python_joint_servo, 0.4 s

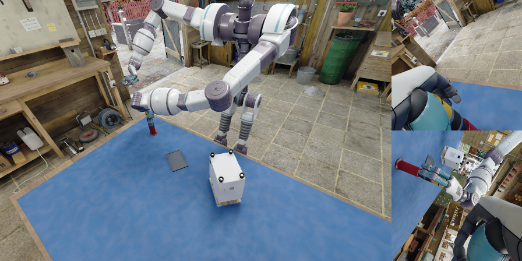R joints 34 105 -78 98 42 58 -47, 460 -655 308, 98 -1 -20, 2 100 5, 0, tips 25 50 133, 28 65 134, 9 55 81. L joints 71 -10 -89 60 101 -65 -70, 491 -395 126, -2 -3 -100, 66 75 -4, 73, tips 21 -12 153, 34 -104 155, 9 -106 154. Torso joints 566. Base. Camera 1087 481 843, -60 -49 -64, -60 80 -5
right.servo_j([0.597, 1.836, -1.357, 1.711, 0.737, 1.019, -0.819])
right.gripper.move(0.000)
right.move_thumb(0.025, 0.050, 0.133)
right.move_index(0.028, 0.065, 0.134)
right.move_middle(0.009, 0.055, 0.081)
left.servo_j([1.242, -0.182, -1.545, 1.049, 1.767, -1.139, -1.226])
left.gripper.move(0.073)
left.move_thumb(0.021, -0.012, 0.153)
left.move_index(0.034, -0.104, 0.155)
left.move_middle(0.009, -0.106, 0.154)
torso.move(0.566)
base.move(0.000, 0.000, 0.000)

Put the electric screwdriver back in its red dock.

right.servo_j([0.597, 1.837, -1.357, 1.712, 0.737, 1.018, -0.820])
right.gripper.move(0.001)
right.move_thumb(0.025, 0.052, 0.132)
right.move_index(0.028, 0.064, 0.134)
left.servo_j([1.258, -0.171, -1.534, 1.083, 1.766, -1.149, -1.198])
left.gripper.move(0.076)
left.move_thumb(0.021, -0.011, 0.153)
left.move_index(0.034, -0.106, 0.155)
left.move_middle(0.009, -0.105, 0.154)
